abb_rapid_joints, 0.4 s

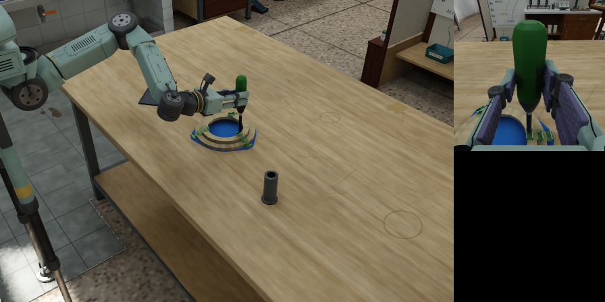R joints -2 107 101 110 153 98 -108, 754 -387 182, 98 -7 -20, -7 -100 0, 33. Torso joints 566. Base. Camera -43 -1311 927, 49 61 -62, 78 -63 0
MoveAbsJ [-1.6,106.8,101.1,110.4,153.3,97.7,-108.0], vmax, fine, tool0;
g_MoveTo 33.3;
Set_torso [566.3];
Set_base [0.0,0.0,0.0];

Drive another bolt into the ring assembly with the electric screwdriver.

MoveAbsJ [-1.4,106.7,101.2,110.0,153.4,97.6,-108.0], vmax, fine, tool0;
g_MoveTo 19.8;
